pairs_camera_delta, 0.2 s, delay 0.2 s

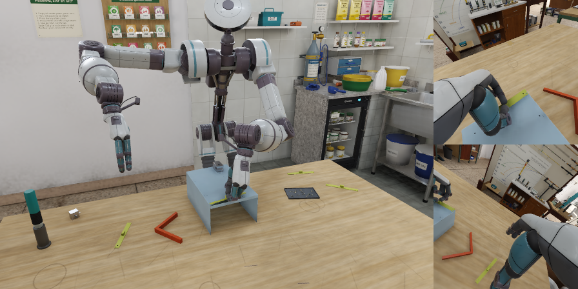R -340 52 1083, 1 93 37, 33 34 -88, 119, tips 21 -13 152, 30 130 154, 6 130 154. L 45 200 1130, -34 80 49, -19 -57 80, 0, tips 24 -46 134, 27 -69 135, 9 -56 78. Base. Camera 752, -1 -93 -37

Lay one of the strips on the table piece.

R: position x=+0 y=+0 z=+0 rotation rx=+0.0 ry=-0.1 rz=+0.0 index index_x=+0 index_y=+0 index_z=+0 middle middle_x=+0 middle_y=+0 middle_z=+0 | L: position x=+0 y=+0 z=+1 rotation rx=+5.5 ry=+0.0 rz=+4.4 thumb thumb_x=+1 thumb_y=-10 thumb_z=-7 index index_x=+0 index_y=+4 index_z=-1 middle middle_x=+0 middle_y=+1 middle_z=+1
